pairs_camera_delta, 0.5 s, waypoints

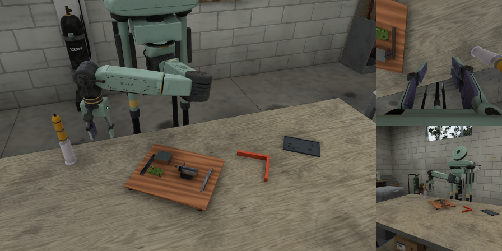R -323 29 1043, 1 78 62, -100 -3 4, 56. Base. Camera 779, -1 -81 -58

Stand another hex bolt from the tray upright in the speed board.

position x=-125 y=-57 z=+30 rotation rx=-2.3 ry=+28.5 rz=+21.1
